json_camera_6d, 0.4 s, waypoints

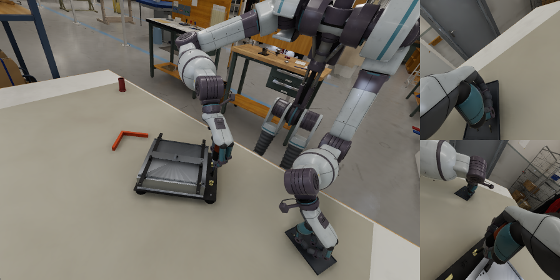R 27 66 734, -15 78 61, 37 61 -70, 22, tips 20 34 153, 33 76 154, 8 77 154. L 328 368 669, -11 80 58, -73 -46 51, 0, tips 24 -48 133, 28 -66 135, 9 -54 92. Base. Camera 652, 15 -78 -60
{"right": {"position": [0.027, 0.066, 0.734], "rotation": [0.916, -0.122, 0.382, 0.372, 0.613, -0.697], "gripper": 0.022, "thumb": [0.020, 0.034, 0.153], "index": [0.033, 0.076, 0.154], "middle": [0.008, 0.077, 0.154]}, "left": {"position": [0.328, 0.368, 0.669], "rotation": [-0.678, 0.371, -0.635, -0.728, -0.464, 0.505], "gripper": 0.000, "thumb": [0.024, -0.048, 0.133], "index": [0.028, -0.066, 0.135], "middle": [0.009, -0.054, 0.092]}, "base": [0.000, 0.000, 0.000]}

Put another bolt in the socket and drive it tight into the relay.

{"right": {"position": [0.027, 0.065, 0.733], "rotation": [0.916, -0.121, 0.382, 0.372, 0.613, -0.697], "gripper": 0.007, "thumb": [0.022, 0.059, 0.145], "index": [0.032, 0.066, 0.151], "middle": [0.009, 0.064, 0.148]}, "left": {"position": [0.332, 0.351, 0.655], "rotation": [-0.677, 0.371, -0.635, -0.728, -0.464, 0.505], "gripper": 0.000, "thumb": [0.024, -0.052, 0.132], "index": [0.028, -0.064, 0.134], "middle": [0.009, -0.054, 0.085]}, "base": [0.000, 0.000, 0.000]}
